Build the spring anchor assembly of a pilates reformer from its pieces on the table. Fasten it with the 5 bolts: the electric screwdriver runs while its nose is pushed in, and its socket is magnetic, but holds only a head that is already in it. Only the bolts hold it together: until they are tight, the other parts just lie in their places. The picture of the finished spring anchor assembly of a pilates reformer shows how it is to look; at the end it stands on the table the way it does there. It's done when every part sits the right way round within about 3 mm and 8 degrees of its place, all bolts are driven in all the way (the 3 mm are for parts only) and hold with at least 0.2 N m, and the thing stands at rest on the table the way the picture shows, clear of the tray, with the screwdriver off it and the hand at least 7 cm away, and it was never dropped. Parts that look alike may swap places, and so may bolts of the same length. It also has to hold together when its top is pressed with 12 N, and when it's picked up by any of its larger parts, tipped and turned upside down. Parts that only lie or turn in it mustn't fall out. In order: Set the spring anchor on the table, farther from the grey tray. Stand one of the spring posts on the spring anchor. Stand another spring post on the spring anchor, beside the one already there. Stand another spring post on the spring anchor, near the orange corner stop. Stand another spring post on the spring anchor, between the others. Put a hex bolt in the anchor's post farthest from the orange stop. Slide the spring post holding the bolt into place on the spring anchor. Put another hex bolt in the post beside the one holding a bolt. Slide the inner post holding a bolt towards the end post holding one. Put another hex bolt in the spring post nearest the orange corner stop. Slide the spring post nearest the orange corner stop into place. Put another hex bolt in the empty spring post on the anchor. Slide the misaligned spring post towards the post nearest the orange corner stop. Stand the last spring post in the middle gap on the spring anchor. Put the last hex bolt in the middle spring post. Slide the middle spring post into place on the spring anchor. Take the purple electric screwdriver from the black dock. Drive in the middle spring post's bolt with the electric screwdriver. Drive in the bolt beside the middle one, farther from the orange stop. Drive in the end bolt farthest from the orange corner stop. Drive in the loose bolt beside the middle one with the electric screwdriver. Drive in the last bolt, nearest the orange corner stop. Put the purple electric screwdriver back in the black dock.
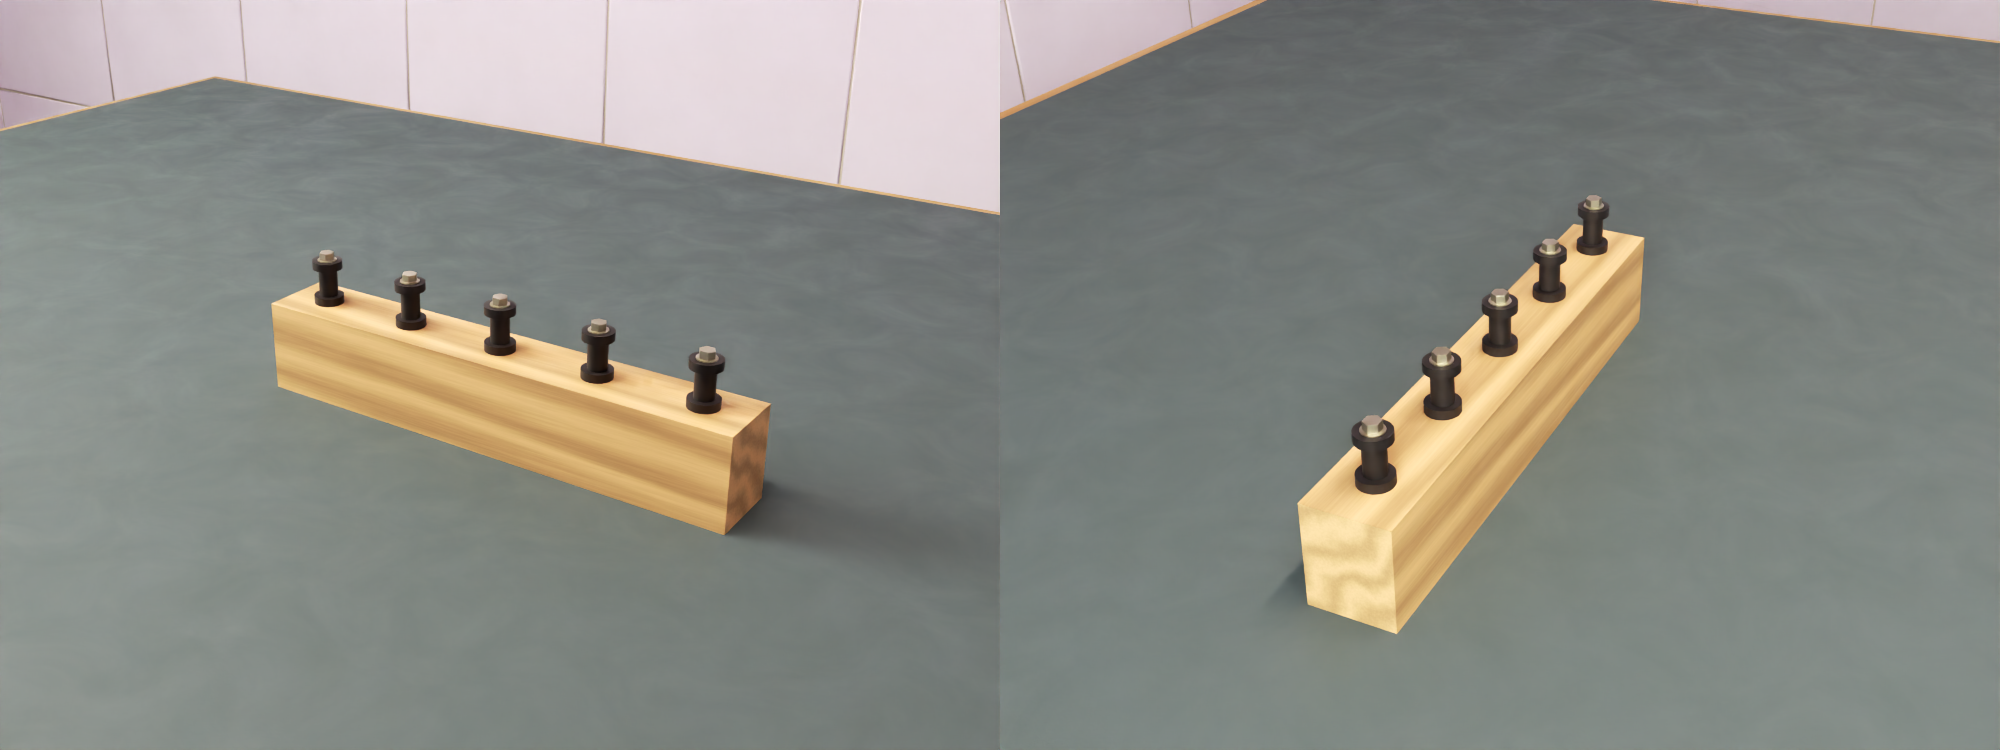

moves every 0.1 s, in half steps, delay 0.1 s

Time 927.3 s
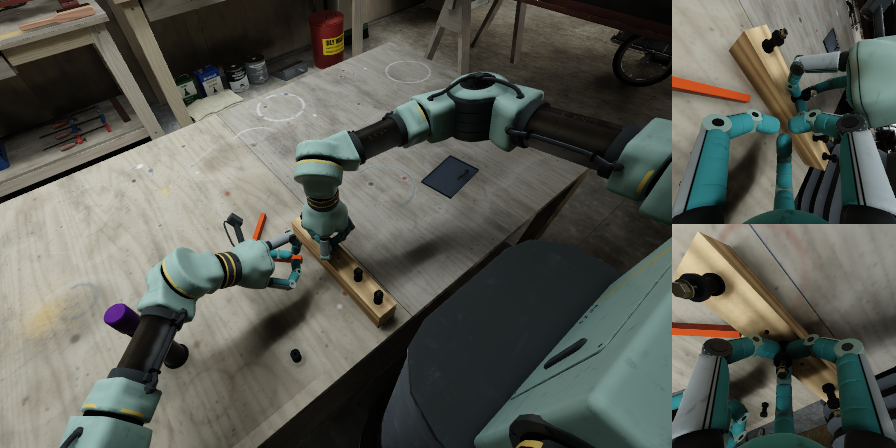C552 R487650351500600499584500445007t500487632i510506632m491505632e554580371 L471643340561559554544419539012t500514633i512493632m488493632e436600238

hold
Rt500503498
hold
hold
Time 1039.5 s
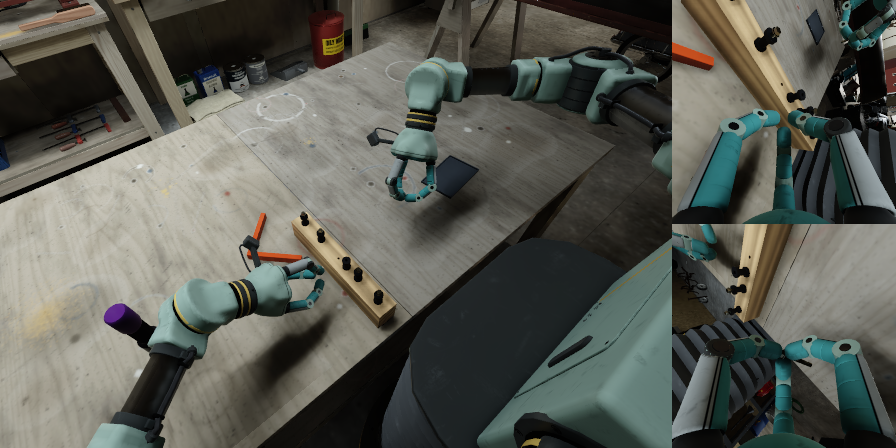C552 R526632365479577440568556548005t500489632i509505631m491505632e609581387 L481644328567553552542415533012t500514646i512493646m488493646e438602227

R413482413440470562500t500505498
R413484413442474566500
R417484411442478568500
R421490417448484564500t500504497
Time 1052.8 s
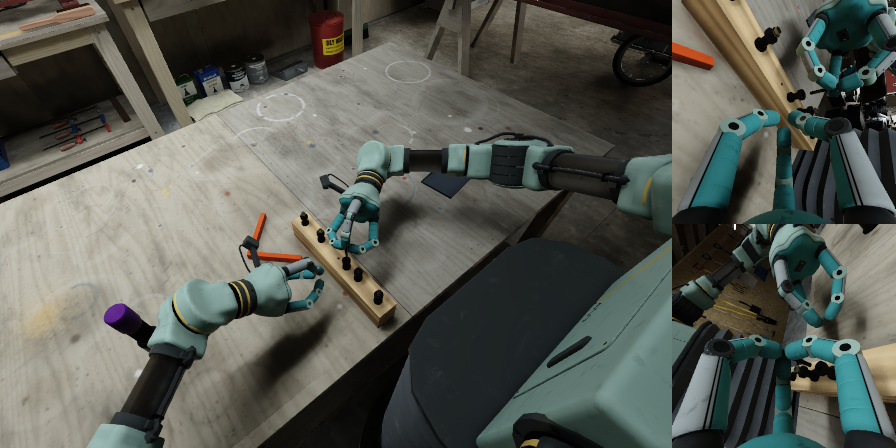C552 R496632337467512406504599511005t500489632i509505632m490504632e582612371 L481644328567553552541415533012t500514646i512493646m488493646e438602227

hold
Rt500504497
Ri498497498
Rt500505497
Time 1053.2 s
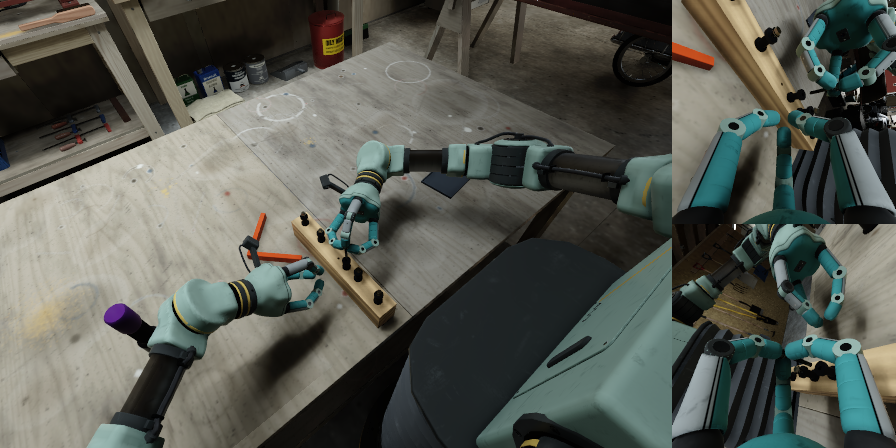C552 R496632337467512406504599511005t500489632i509505631m490504632e582612371 L481644328567553552541415533012t500514646i512493646m488493646e438602227

Ri497497498
Rt500505497m503497498
hold
Rt500504497
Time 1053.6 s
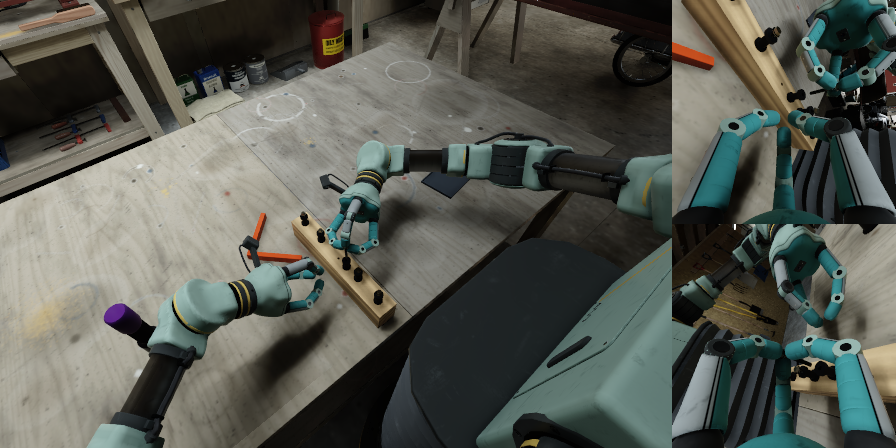C552 R496632337467512406504599511005t500489632i509505631m490505632e582612371 L481644328567553552541415533012t500514646i512493646m488493646e438602227

hold
hold
Ri498497498
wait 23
Rm502496497
hold
hold
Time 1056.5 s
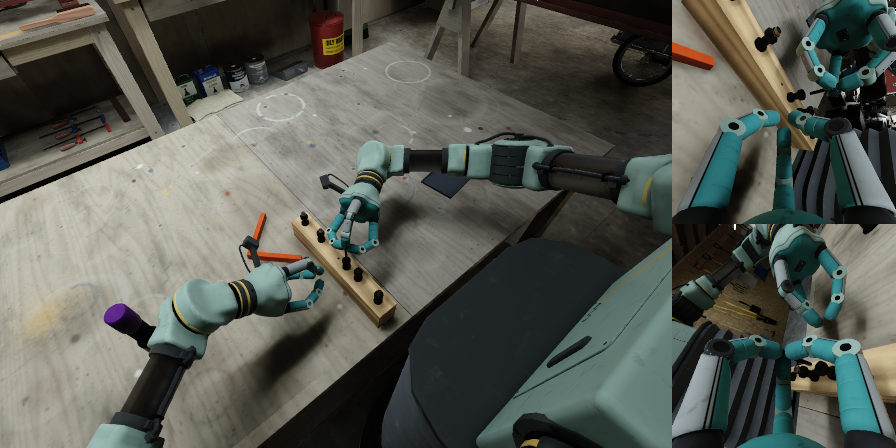C552 R496632337467512406504599511005t500489632i509505631m490505632e582612371 L481644328567553552541415533012t500514646i512493646m488493646e438602227

Rt500505497m503496497
Ri497496498
Rm504496497
hold
hold
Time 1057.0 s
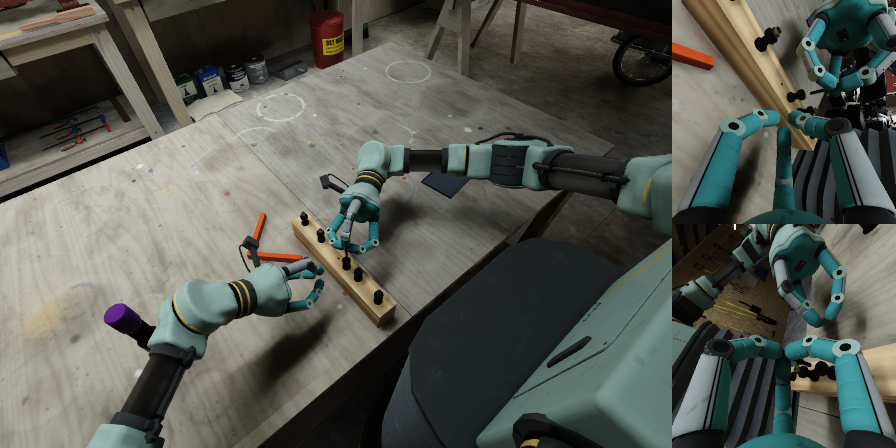C552 R496632337467512406504599511005t500489632i509505632m490504631e582612371 L481644328567553552541415533012t500514646i512493646m488493646e438602227

Rm503496497
Rt500504497
Rm503497498
Ri498497498
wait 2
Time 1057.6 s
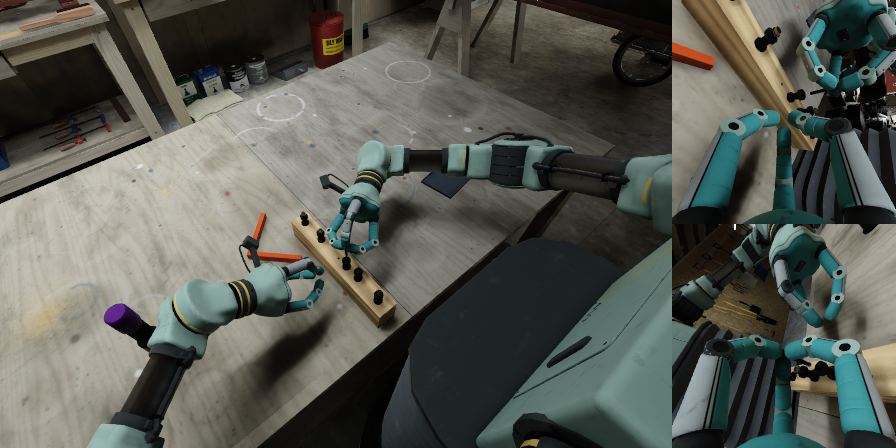C552 R496632337467512406504599511005t500489632i509505632m490504632e582612371 L481644328567553552541415533012t500514646i512493646m488493646e438602227

hold
Rt500505497
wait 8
Rt500504498
hold
Rm502497498
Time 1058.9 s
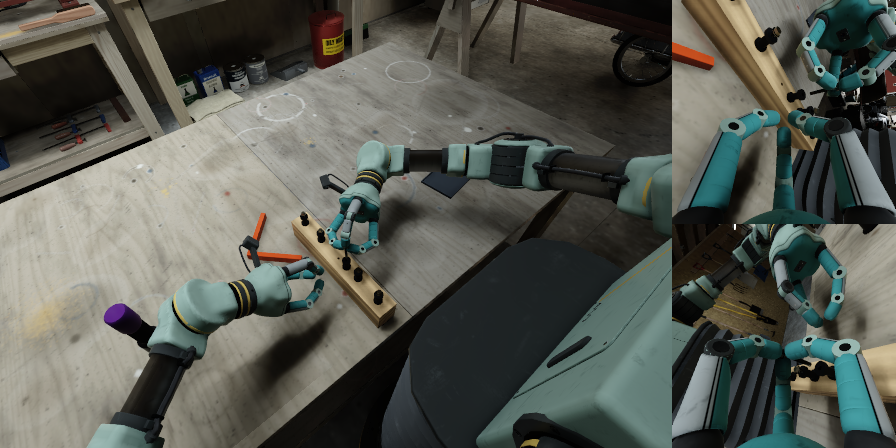C552 R496632337467512406504599511005t500489632i509505632m490504632e582612371 L481644328567553552541415533012t500514646i512493646m488493646e438602227

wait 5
R502498500
R500502502
R500504502
R500508500
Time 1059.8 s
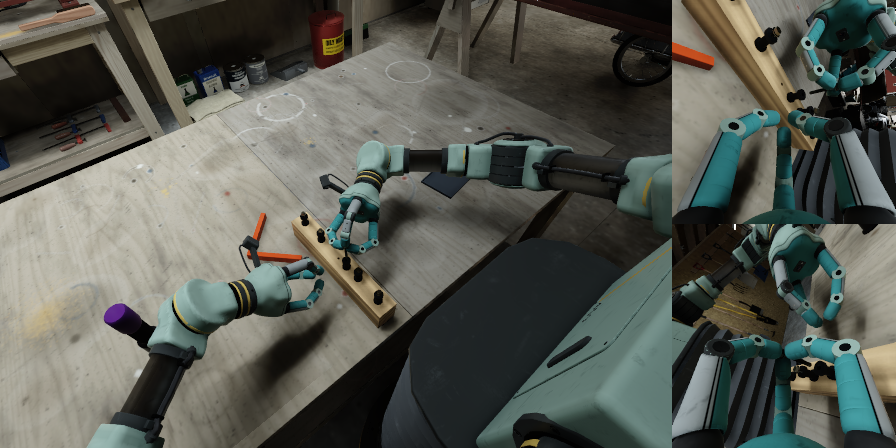C552 R496633337467512406504599511005t500489632i509505632m490504632e582612371 L481644328567553552542415533012t500514646i512493646m488493646e438602227

R502508500
R502510498
R502510500
R502508498
